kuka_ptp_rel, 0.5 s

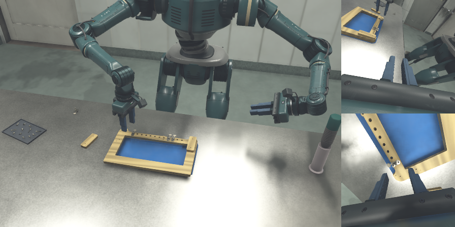R joints 71 38 -86 92 -106 82 -22, 483 -171 66, 1 0 -100, 97 -22 1, 46. L joints 17 63 -27 86 134 -86 -87, 379 284 134, -13 -92 -36, -98 7 17, 16. Torso joints 386. Base. Camera 1362 201 832, -77 -18 -61, -23 97 0

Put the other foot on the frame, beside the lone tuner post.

R: PTP_REL {A1 -0.86, A2 4.28, A3 3.97, A4 -4.92, A5 0.95, A6 0.98, A7 24.84}
